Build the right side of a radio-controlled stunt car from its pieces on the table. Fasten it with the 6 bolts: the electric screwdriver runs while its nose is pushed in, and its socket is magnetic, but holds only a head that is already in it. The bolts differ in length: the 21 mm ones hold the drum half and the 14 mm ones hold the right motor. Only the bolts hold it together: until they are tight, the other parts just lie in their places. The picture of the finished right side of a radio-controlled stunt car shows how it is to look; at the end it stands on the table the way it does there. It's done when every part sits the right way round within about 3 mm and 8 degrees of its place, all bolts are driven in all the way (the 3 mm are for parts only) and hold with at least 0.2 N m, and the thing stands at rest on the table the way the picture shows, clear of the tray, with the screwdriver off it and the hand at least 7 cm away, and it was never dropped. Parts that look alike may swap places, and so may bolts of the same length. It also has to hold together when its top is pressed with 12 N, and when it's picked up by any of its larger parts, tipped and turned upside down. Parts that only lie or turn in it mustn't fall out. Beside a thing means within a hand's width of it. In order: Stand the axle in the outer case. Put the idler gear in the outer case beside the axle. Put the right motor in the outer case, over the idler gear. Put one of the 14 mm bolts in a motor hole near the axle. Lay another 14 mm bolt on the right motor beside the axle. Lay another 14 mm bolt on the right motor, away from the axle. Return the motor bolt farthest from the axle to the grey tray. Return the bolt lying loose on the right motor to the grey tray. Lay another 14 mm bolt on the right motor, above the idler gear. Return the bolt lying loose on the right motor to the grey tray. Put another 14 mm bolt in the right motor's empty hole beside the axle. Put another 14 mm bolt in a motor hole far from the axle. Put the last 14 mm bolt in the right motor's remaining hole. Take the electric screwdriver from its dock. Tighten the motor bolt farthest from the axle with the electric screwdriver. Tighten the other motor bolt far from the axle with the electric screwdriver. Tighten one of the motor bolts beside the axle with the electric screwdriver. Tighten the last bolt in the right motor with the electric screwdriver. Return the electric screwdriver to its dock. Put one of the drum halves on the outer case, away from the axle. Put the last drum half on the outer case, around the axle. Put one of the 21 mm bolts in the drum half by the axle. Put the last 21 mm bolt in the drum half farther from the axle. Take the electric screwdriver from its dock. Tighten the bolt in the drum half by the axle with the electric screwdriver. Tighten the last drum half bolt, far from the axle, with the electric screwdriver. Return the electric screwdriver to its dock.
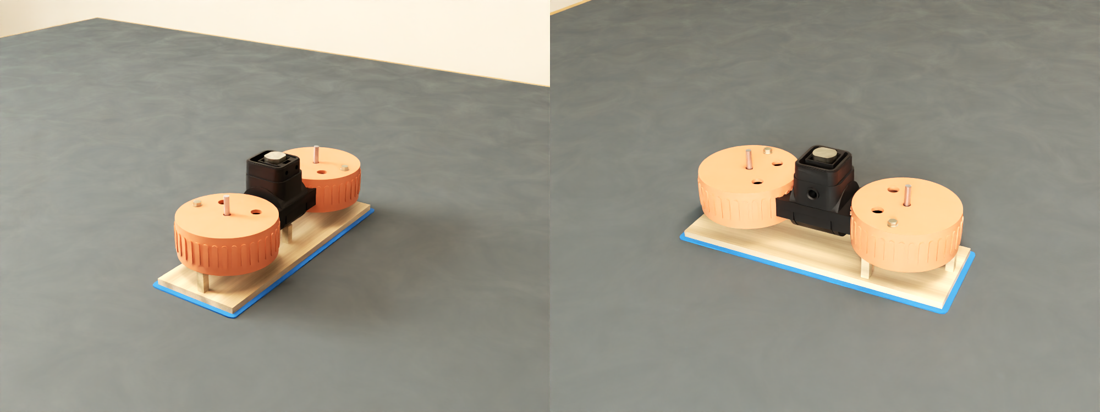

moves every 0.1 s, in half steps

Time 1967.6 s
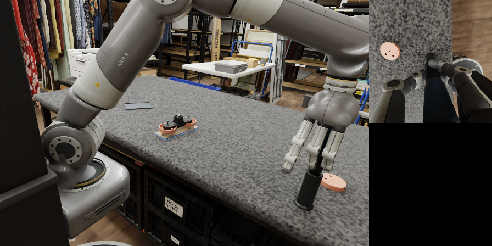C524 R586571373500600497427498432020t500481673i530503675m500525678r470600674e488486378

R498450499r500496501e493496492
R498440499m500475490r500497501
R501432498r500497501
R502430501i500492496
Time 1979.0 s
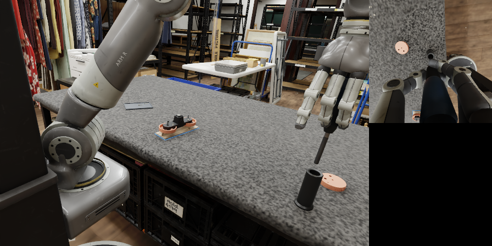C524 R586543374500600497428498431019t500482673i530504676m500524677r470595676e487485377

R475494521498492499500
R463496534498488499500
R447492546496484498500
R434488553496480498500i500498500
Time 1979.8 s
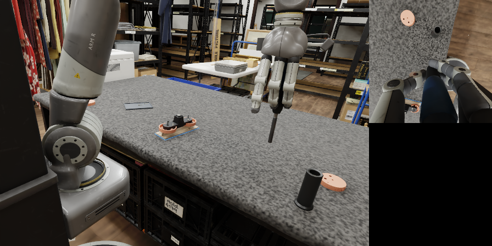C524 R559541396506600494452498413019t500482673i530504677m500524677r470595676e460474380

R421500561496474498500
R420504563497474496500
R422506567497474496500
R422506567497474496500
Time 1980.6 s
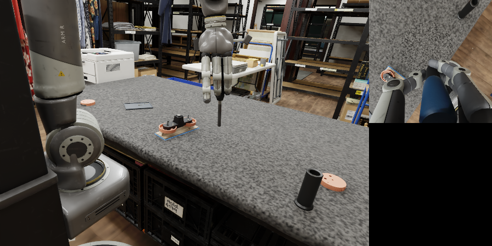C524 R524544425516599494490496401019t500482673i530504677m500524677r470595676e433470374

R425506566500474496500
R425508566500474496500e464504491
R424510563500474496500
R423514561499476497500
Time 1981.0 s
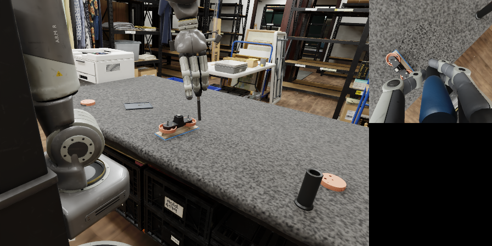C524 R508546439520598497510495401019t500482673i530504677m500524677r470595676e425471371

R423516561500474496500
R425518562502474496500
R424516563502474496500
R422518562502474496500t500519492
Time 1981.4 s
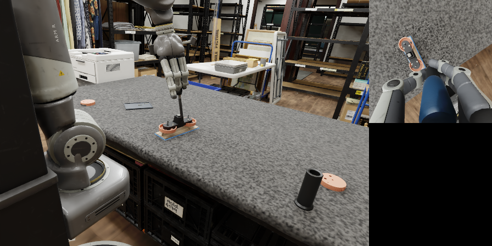C524 R491551453524597502529495404019t500482673i530504677m500524677r470595676e422472369

R427522558502476496500
R435526551502480496500
R450528541501484498500
R462524532501486498500t500520491
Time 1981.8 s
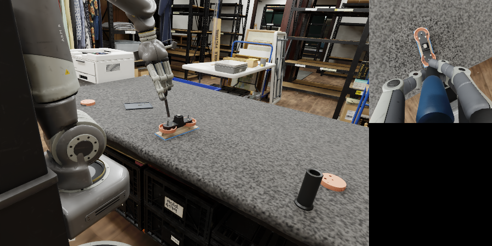C524 R478557464526596506542494410019t500481674i530504677m500524676r470595676e423471370

R475524521503490499500
R485524510
R495520504
R499516502
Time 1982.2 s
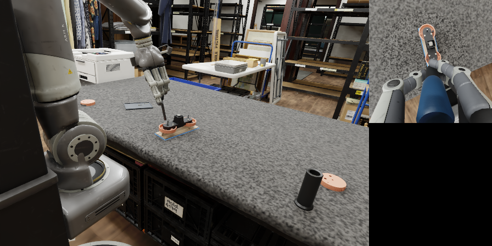C524 R475562466526596507545494411019t500481674i530504677m500524676r470595676e424471371

R500512500500498500500
R500506500
hold
hold
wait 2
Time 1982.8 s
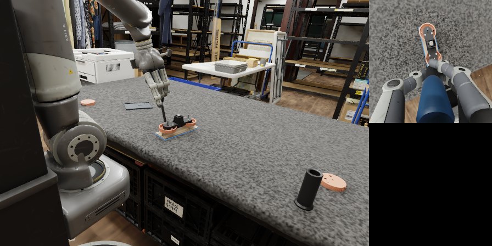C524 R475564466526596507546494411019t500481674i530504677m500524676r470595676e425471372

hold
hold
hold
hold
hold
hold
hold
hold
hold
Rm500472487
hold
hold
hold
hold
hold
hold
hold
Ri500498499
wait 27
R502500501503500499500
R505500503505500498500
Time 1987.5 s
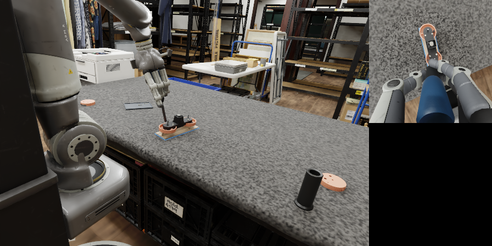C524 R475564467526596509546495411019t500481674i530504677m500524676r470595676e425471371

R508500502508500498500
R508502502508500498500
R506504501507500499500
R505504503
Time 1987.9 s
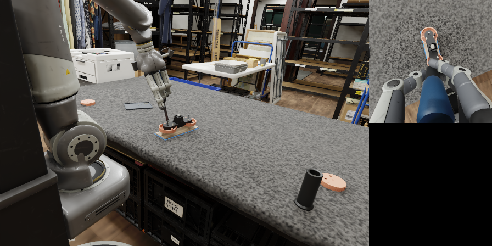C524 R477565467527595514546500411019t500481674i530504677m500524676r470595676e423471370

R502502501
hold
R498500499
R500500500
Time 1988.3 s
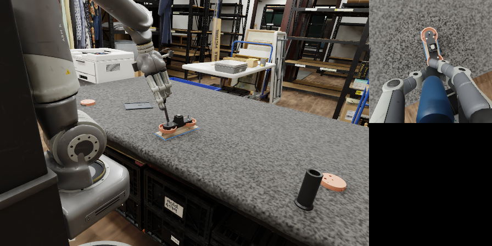C524 R477565468527595514546500411019t500481674i530504676m500524676r470595676e423471370

Ri500499500
R503500499
hold
R502500501
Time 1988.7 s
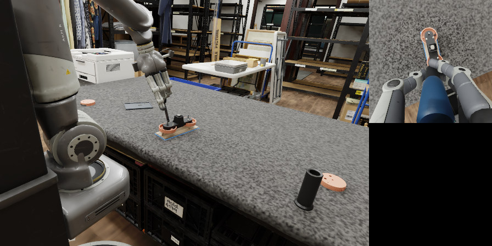C524 R477565468527595514546500411019t500481674i530504677m500524676r470595676e423471370

R504500502
R505500503498500504500
R513498505494500511500
R520496509490500518500
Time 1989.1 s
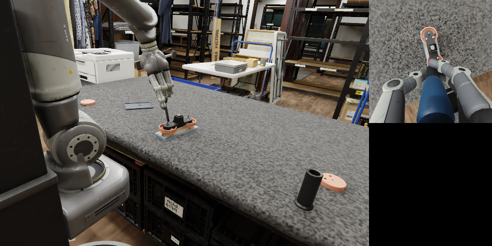C524 R479565468523597511546500411019t500481674i530504677m500524676r470595676e426471372

R527496513489500524500
R529496514488500526500
R524498511489500519500
R516500509492500514500
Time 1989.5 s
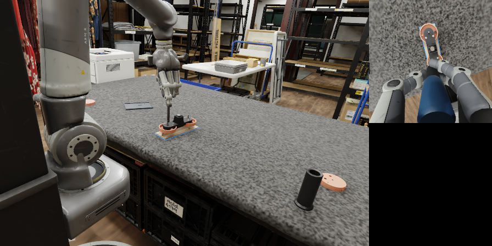C524 R484564471507600503546500411019t500481674i530504677m500524676r470595676e437471381

Ri500498499
hold
hold
R500498500
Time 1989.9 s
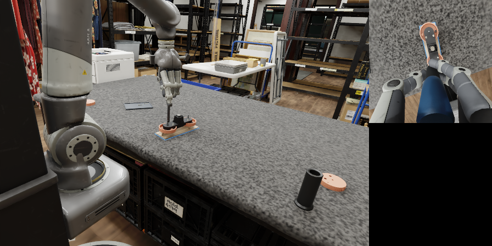C524 R484564471505600502546500411019t500481674i530504677m500524676r470595676e440471383

hold
hold
hold
hold
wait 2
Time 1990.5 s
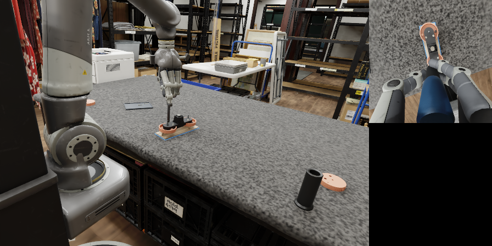C524 R484564471505600502546500411019t500481674i530504677m500524676r470595676e440471383

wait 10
Ri500499500
hold
hold
hold
hold
hold
hold
hold
hold
hold
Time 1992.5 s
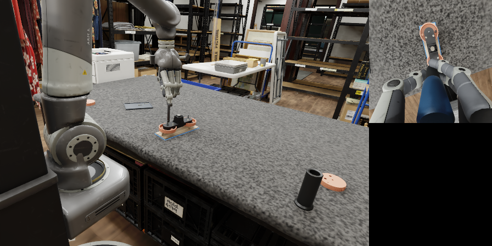C524 R484564471505600503546500411019t500481674i530504677m500524676r470595676e440471383

hold
hold
hold
hold
hold
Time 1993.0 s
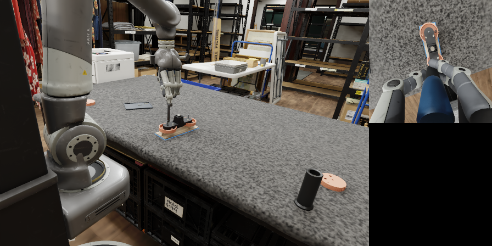C524 R484564471505600503546500411019t500481674i530504677m500524676r470595676e440471383

hold
hold
R500500500i500498499
R500502500
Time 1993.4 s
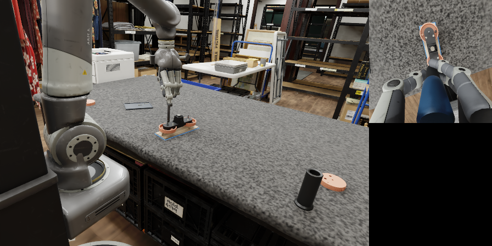C524 R484564471505600503546500411019t500481674i530504677m500524676r470595676e440471383

R500504500
R500506500i500499500
R502508501
R502508501
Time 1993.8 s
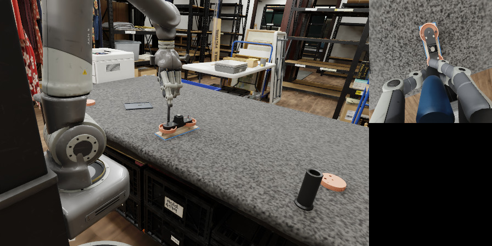C524 R485564471505600503546500411019t500481674i530504677m500524676r470595676e440471383

R501510498
hold
R498508499
Rt500520491
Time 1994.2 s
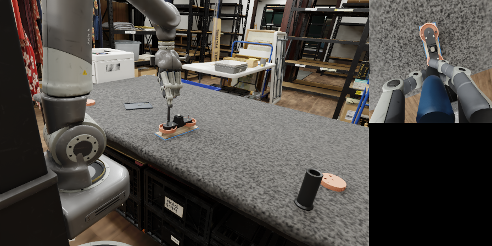C524 R485565471505600503546500411019t500481674i530504677m500524676r470595676e440471383

R500510500
hold
hold
hold
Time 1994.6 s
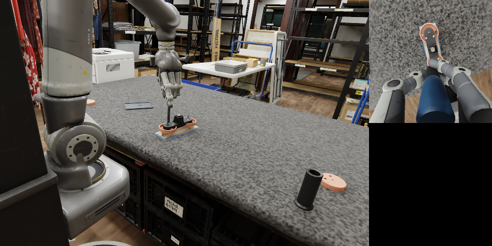C524 R485565471505600503546500411019t500482674i530504677m500524676r470595676e440471383

hold
hold
R498508499
hold
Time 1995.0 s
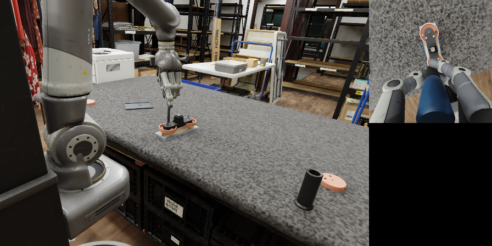C524 R485565471505600503546500411019t500482674i530504677m500524676r470595676e440471383

hold
hold
R499510497
hold
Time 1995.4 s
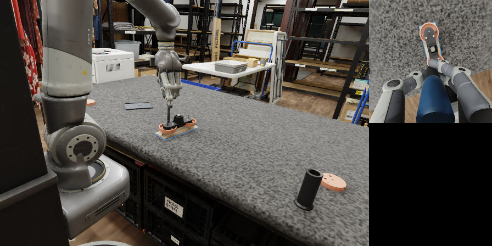C524 R484566471505600503546500411019t500482674i530504677m500524676r470595676e440471383

hold
Rm500472488
R500510500
hold
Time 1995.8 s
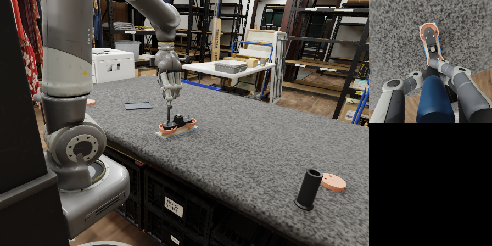C524 R485566471505600503546500411019t500482674i530504677m500524676r470595676e440471383

hold
hold
hold
hold
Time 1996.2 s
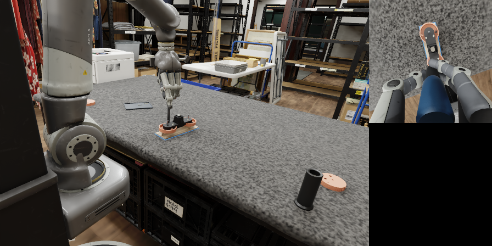C524 R485566471505600503546500411019t500482674i530504677m500524676r470595676e440471383

hold
hold
hold
hold
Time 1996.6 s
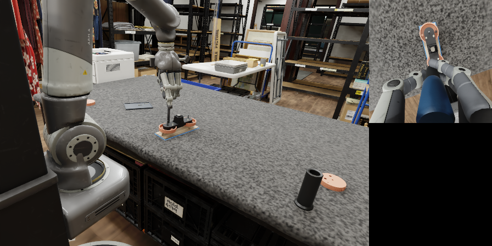C524 R485566471505600503546500411019t500482674i530504677m500524676r470595676e440471383

R500510500
hold
hold
hold
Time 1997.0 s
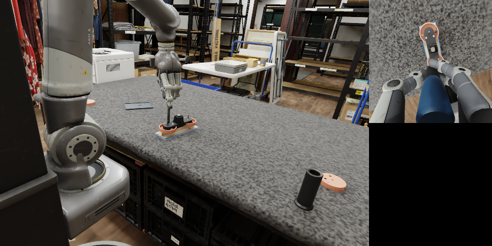C524 R485566471505600503546500411019t500482674i530504677m500524676r470595676e440471384

hold
hold
hold
R501508498
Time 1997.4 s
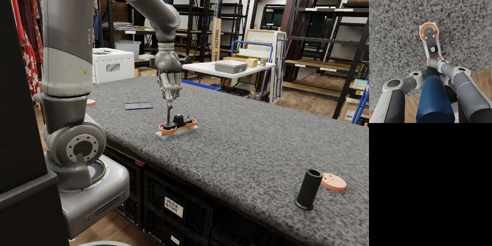C524 R485566471505600503546500411019t500482673i530503676m500524676r470595676e440471384

hold
R501508498499502502500
hold
hold
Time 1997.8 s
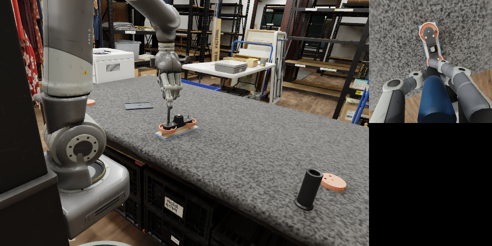C524 R485566471505600503546500411019t500482673i530503677m500524676r470595676e440471384

hold
hold
hold
hold
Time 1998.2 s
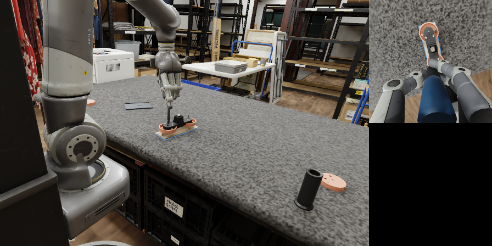C524 R485566471505600503546500411019t500482673i530503677m500524676r470595676e440471384

hold
hold
hold
hold
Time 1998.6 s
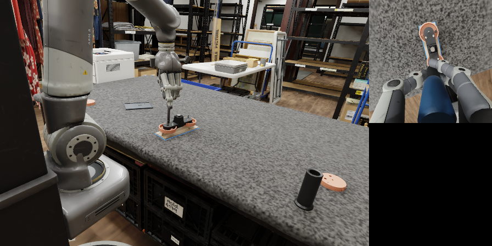C524 R485566471505600503546500411019t500482673i530503677m500524676r470595676e440471384

hold
hold
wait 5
R500506500
R498502499
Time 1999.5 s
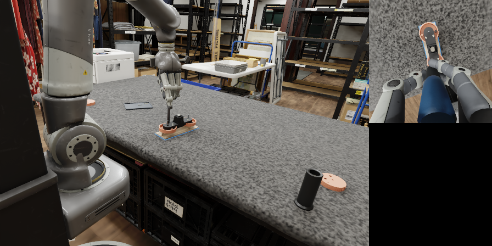C524 R485566471505600503546500411019t500482673i530504677m500524676r470595676e440471384

R493500496502500496500
R484502491507500488500e481496469
R474504486511500481500
R462510482515500469500
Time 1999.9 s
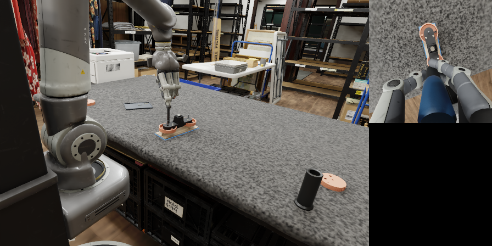C524 R483566471510599504546499411019t500482673i530504677m500524676r470595676e437471381

R451514473522500460500
R444518469525500454500i500498499
R451514473524498461500
R472502485513498477500
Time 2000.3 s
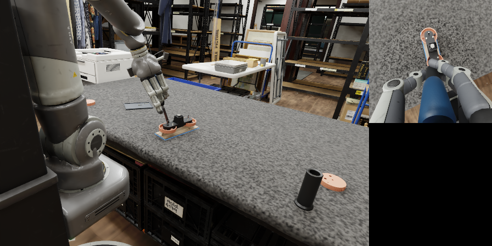C524 R474568466536591518546500411019t500482674i530503676m500524677r470595676e430471363

R490492497506500489500i500499500
R493488496
R496488498
hold
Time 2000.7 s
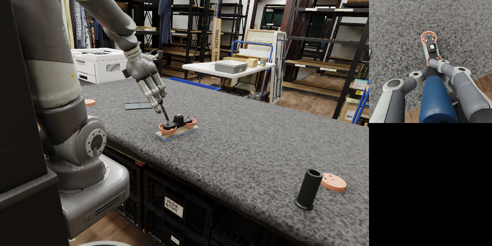C524 R473566465540589521546500411019t500482674i530504677m500524676r470595676e429472359

R500498500
R501498498498500499500
hold
hold
